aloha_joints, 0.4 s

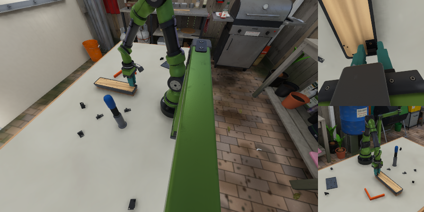R joints 13 14 -5 127 -9 44 -28, 305 -95 66, 1 0 -100, -5 -100 0, 27. Camera -3 427 540, 14 -60 -78, -97 -23 0
[0.220, 0.249, -0.092, 2.225, -0.154, 0.769, -0.488, 0.28]

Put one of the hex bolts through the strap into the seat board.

[0.248, 0.195, -0.112, 2.221, -0.177, 0.836, -0.533, 0.28]
